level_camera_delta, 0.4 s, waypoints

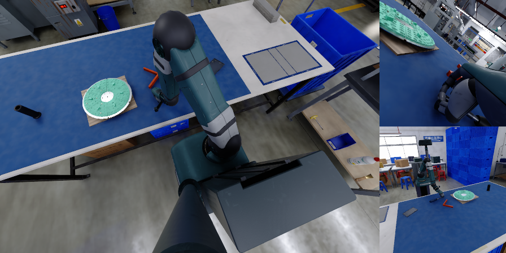R -216 715 474, -23 96 14, -56 -25 79, 0, tips 19 41 106, 20 53 107, 7 45 63. Base. Camera 716, 0 93 36, 100 0 0

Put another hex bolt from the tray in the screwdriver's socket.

R502502500492501494501t501507496i501494497m500500500 B500500500
